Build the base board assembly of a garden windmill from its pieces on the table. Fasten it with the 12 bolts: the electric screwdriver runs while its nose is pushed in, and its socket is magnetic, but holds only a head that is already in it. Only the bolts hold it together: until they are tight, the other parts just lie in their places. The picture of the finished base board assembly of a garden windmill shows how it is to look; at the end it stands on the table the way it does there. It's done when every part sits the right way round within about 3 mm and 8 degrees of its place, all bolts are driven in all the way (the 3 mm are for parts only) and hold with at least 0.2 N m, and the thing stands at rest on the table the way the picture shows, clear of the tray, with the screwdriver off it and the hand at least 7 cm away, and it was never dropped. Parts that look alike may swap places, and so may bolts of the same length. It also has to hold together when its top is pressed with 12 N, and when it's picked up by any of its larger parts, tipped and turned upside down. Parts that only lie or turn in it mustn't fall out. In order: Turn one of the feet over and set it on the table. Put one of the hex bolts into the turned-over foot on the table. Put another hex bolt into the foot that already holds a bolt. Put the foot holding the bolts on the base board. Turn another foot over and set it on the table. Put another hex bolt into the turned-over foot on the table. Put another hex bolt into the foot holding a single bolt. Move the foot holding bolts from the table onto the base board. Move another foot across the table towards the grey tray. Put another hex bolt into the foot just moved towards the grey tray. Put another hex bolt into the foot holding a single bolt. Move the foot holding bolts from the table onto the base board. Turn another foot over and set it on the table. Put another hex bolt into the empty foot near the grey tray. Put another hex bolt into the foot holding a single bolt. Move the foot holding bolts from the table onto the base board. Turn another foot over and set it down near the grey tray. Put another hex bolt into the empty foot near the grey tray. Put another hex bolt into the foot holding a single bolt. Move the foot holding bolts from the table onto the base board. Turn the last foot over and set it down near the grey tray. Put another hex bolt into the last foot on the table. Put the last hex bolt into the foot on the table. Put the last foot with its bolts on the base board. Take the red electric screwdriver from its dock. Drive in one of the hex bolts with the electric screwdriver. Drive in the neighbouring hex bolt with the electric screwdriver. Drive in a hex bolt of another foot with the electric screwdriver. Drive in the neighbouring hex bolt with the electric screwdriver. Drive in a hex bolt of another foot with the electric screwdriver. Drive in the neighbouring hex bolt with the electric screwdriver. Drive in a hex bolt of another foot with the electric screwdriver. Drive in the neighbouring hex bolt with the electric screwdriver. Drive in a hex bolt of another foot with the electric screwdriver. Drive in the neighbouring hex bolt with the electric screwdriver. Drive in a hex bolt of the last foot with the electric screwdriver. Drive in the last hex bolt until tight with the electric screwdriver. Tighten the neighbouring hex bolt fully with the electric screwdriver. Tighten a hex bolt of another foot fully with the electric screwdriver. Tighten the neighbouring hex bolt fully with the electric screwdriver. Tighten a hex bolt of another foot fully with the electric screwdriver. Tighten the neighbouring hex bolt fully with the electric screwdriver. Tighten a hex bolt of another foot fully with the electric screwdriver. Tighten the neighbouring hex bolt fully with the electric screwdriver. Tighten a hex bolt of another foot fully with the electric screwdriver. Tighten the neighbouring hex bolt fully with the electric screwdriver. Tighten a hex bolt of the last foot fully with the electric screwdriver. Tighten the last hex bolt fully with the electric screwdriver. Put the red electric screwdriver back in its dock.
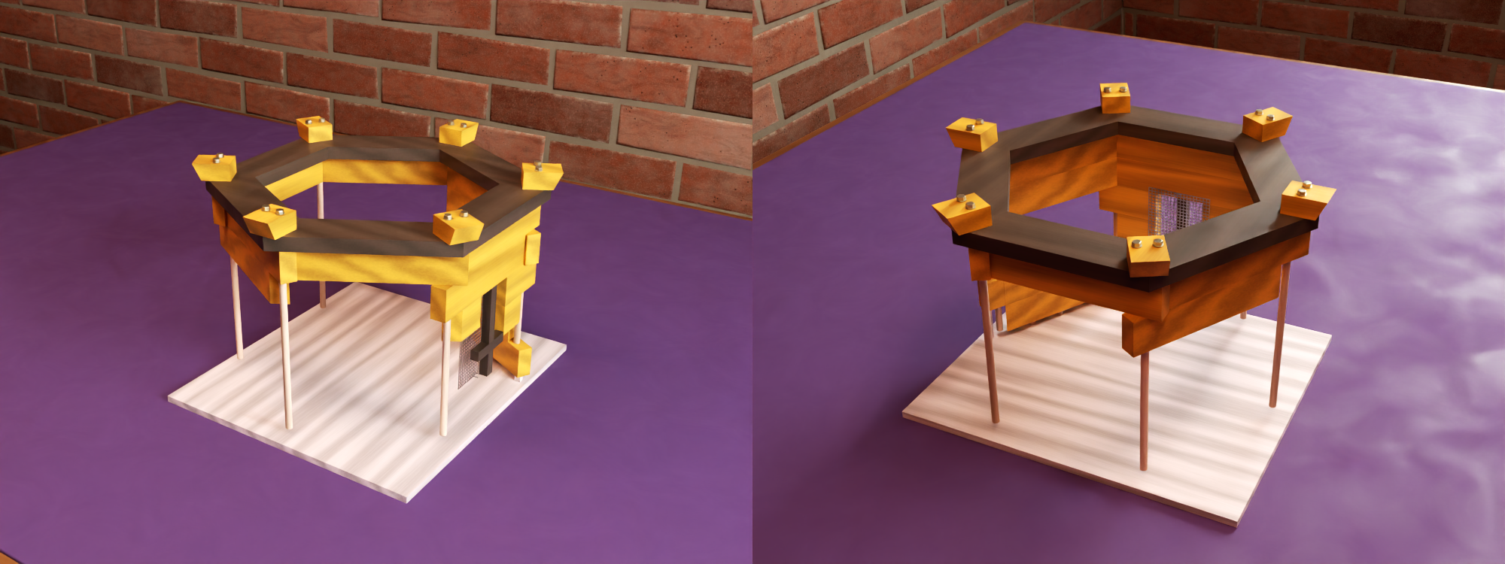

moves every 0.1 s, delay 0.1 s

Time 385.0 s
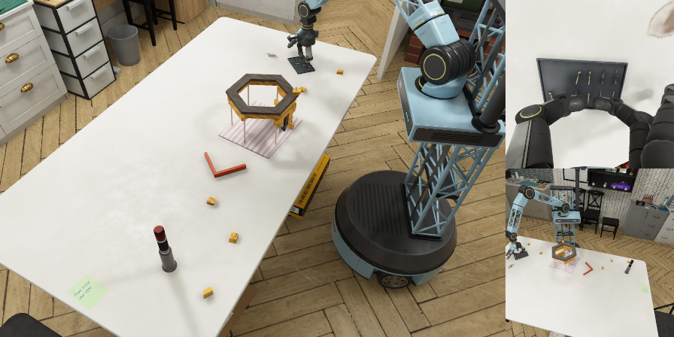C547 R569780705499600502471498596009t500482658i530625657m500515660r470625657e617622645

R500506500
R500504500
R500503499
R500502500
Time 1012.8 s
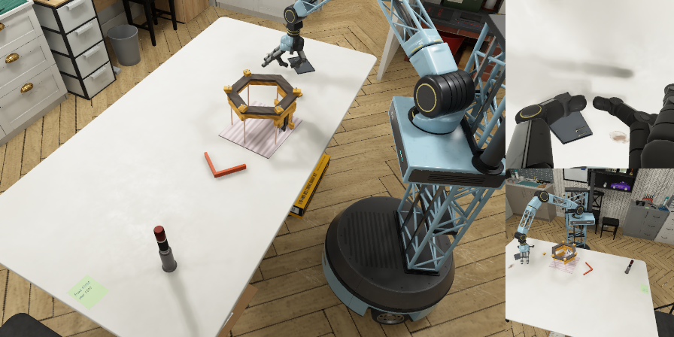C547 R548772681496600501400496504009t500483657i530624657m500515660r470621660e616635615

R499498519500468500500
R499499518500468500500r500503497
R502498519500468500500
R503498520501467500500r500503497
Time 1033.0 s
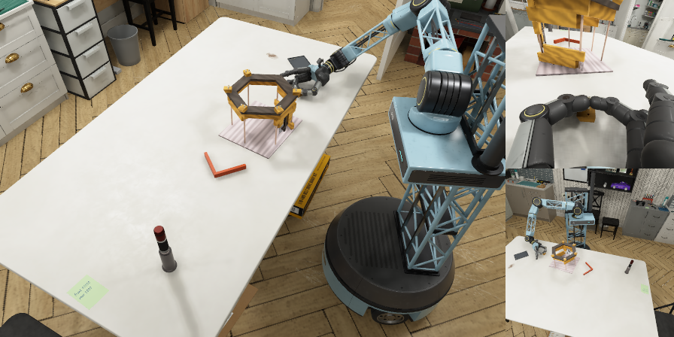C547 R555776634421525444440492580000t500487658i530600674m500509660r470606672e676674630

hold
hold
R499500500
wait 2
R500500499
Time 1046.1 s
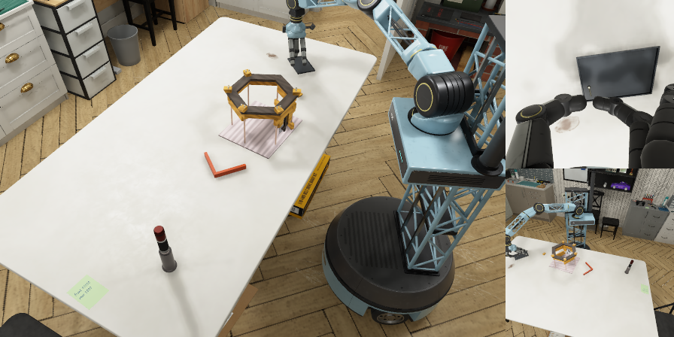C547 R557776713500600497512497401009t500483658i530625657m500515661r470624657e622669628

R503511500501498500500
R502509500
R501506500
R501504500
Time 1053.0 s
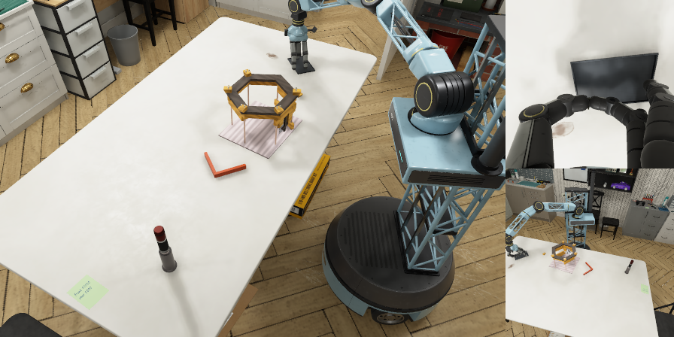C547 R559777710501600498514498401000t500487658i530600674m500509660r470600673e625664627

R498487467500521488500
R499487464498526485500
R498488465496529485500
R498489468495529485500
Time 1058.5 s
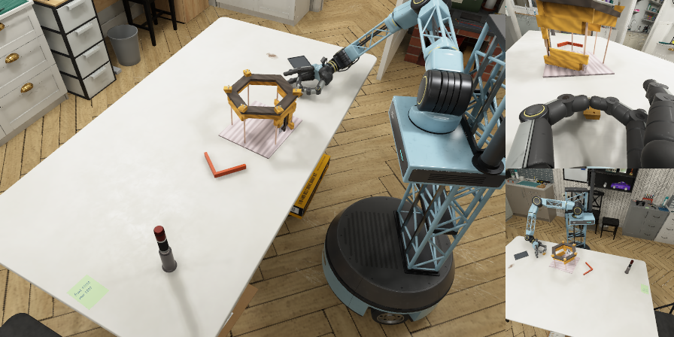C547 R559774634421523443440492579000t500487658i530600674m500509661r470600673e676671630

R498501505
R499501504
R499501504
R499502502
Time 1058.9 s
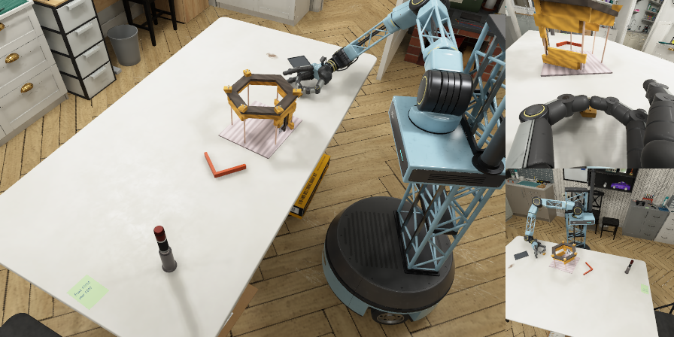C547 R558775636421523442440492579000t500487658i530600674m500509661r470600673e675672630

hold
R500501500
Rm500495497
hold
hold
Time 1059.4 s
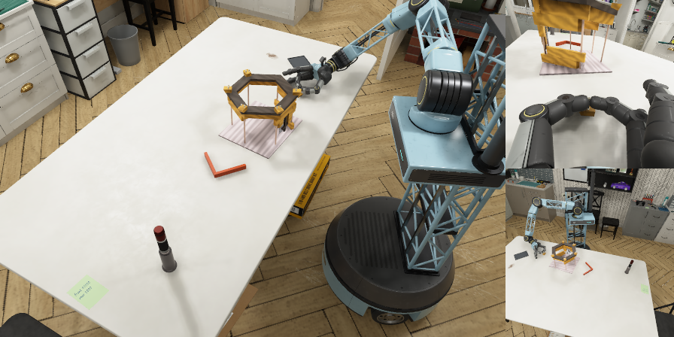C547 R558775636421523443440492579000t500487658i530600674m500509661r470600673e675673630

Rt500503498
hold
R499500500
hold
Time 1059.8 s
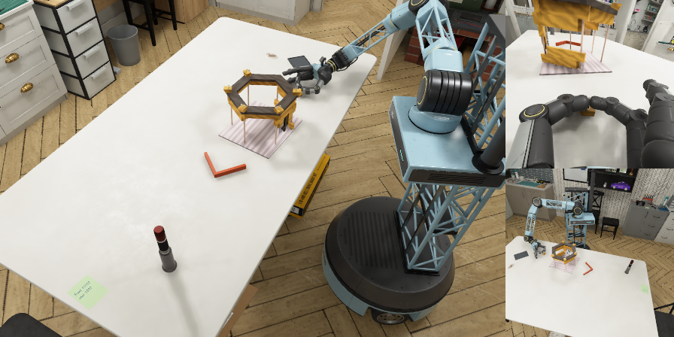C547 R558775636421523443440492579000t500487658i530600674m500509661r470600673e675673630

R499500499
hold
hold
R500501500
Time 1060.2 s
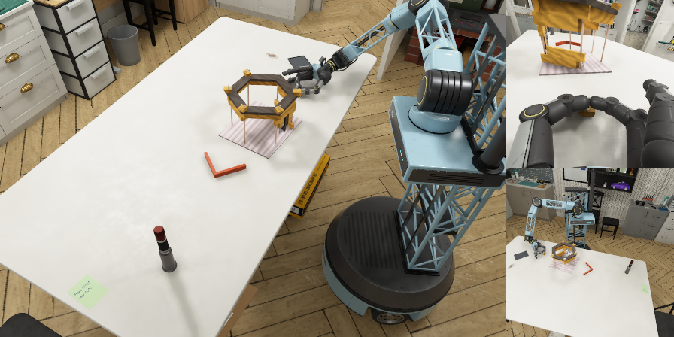C547 R558775636421523443440492579000t500487658i530600674m500509661r470600673e674673630

hold
hold
hold
R499500499
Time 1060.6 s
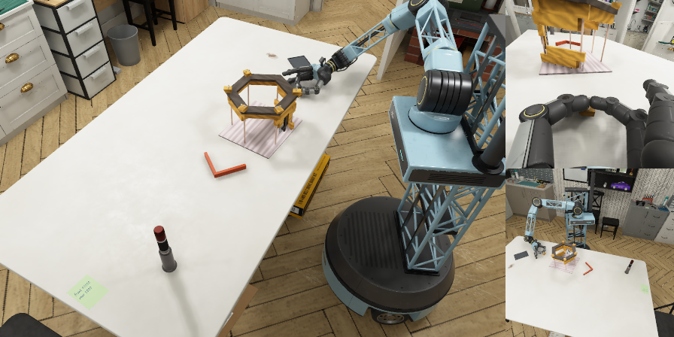C547 R558776636421523443440492579000t500487658i530600674m500509661r470600673e674673630

hold
hold
R500500500
hold
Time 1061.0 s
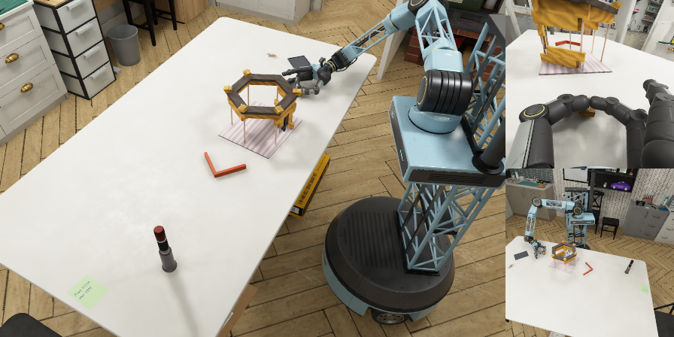C547 R557776636421523443440492579000t500487658i530600674m500509661r470600673e674673630

R499501500
hold
hold
hold
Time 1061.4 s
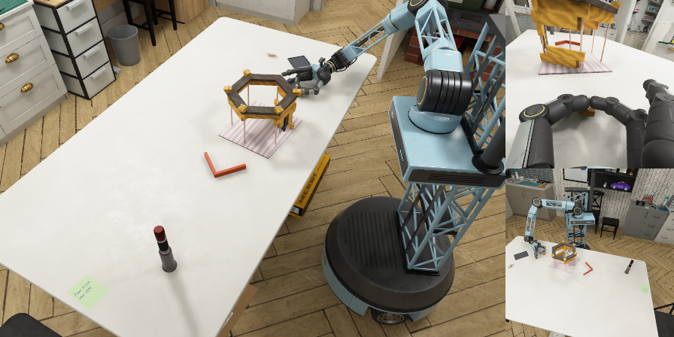C547 R557776636421523443440492579000t500487658i530600674m500509661r470600673e674674631

R501500499
hold
R501500500
R500500501
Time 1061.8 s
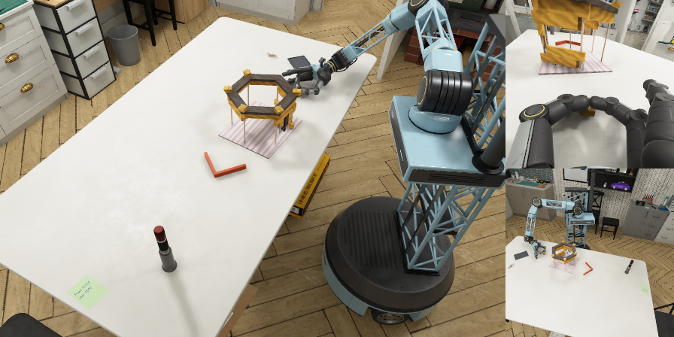C547 R557776636421523443440492579000t500487658i530600674m500509661r470600673e674674630

hold
R499500500
hold
hold
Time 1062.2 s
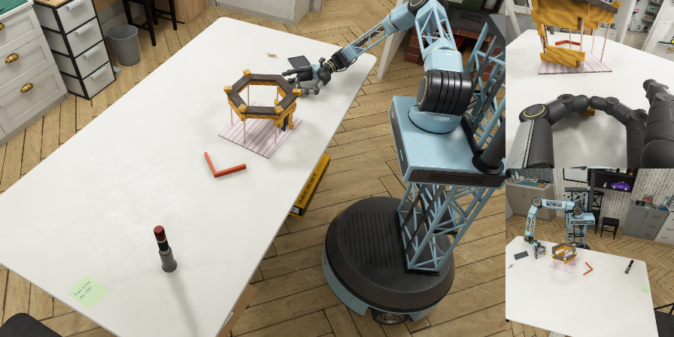C547 R557776636421523443440492579000t500487658i530600674m500509661r470600673e674674631

hold
R501501500
hold
hold
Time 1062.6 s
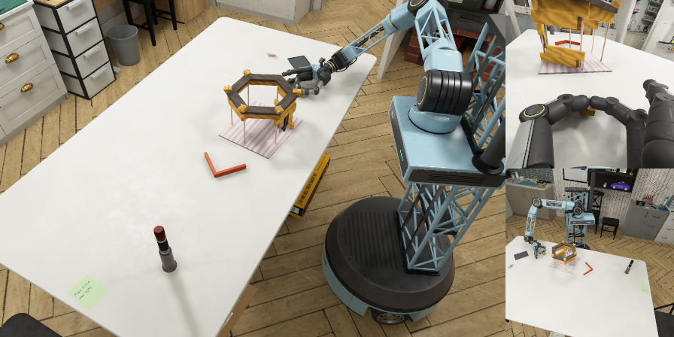C547 R557776636421523443440492579000t500487658i530600674m500509661r470600673e674674631

hold
hold
hold
hold
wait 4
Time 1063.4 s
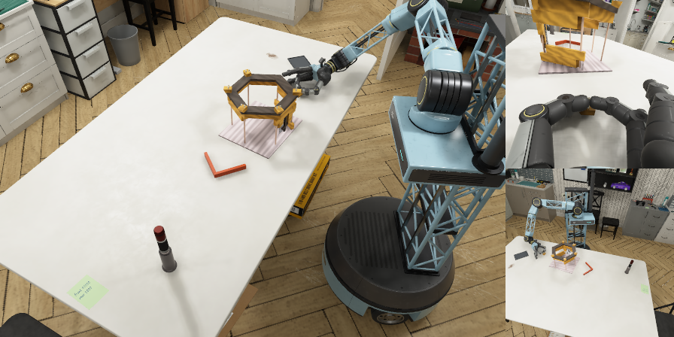C547 R557776636421523443440492579000t500487658i530600674m500509661r470600673e674674631

Rt500502498m500497498
Rt500501500m500499500
Rt500499500m500501500
hold
Rt500498500m500502500
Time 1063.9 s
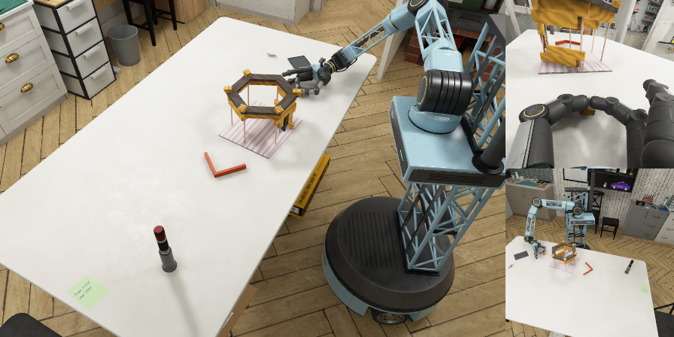C547 R557776636421523443440492579000t500486658i530600674m500510661r470600673e674674631

Rt500498500m500502500
Rt500496500m500504500
Rt500497500m500504500
Rt500498500
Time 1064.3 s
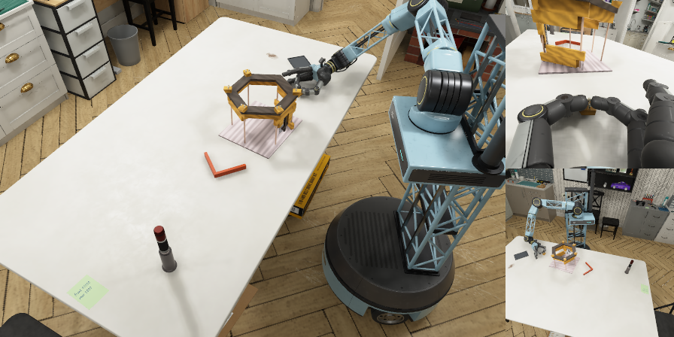C547 R557776636421523443440492579004t500484658i530600674m500512661r470600673e674674631

hold
hold
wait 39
R500496500t500497500i500510494m500504500r500510494
R499489499t500493500i500516490m500507499r500517490
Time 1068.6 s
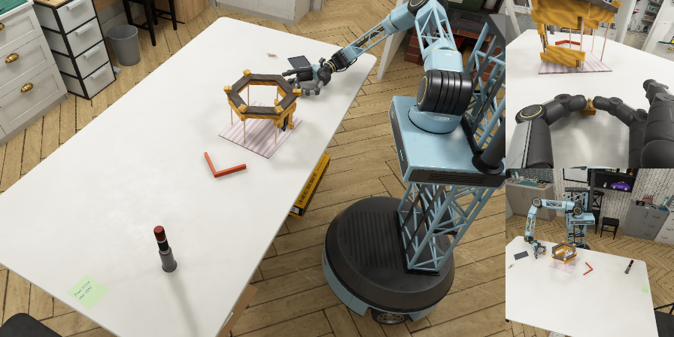C547 R557776636421523443440492579009t500483658i530600674m500515661r470601673e674674631

R499483499503501496500t500490500i500518488m500510499r500518488
R499481499507501491500t500488501i500514490m500511499r500514490
R499479499511501485500t500492501i500510492m500508500r500509493e494443488
R500480499514501481500t500495500e495439484
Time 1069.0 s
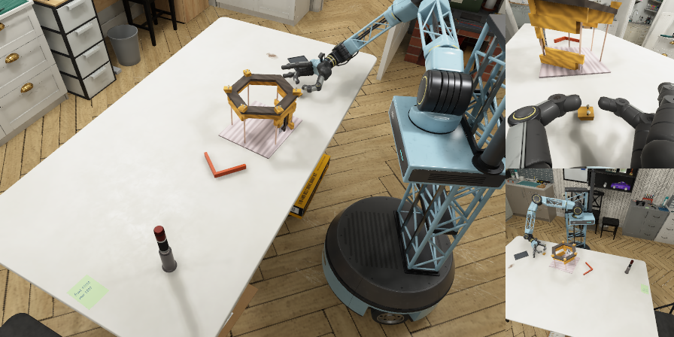C547 R557769636424537446440493580032t500471658i530621660m500527660r470622659e673658628

R500481499516502479500r500502498e492437481
R500482499516502479500i500502498e484437478
R498484498515504479500i500501499e478438475
R498485498515508479500r500501499e473439471
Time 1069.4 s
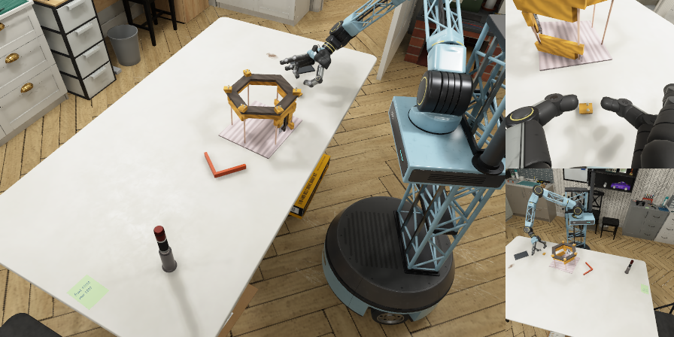C547 R557763636436564458441494580036t500469658i530624657m500528660r470624658e670639622

R499486497514512479500e468440468
R499488497512516479500e460444465
R498494498510517481500e452452465
R498501499508515484500e449464469
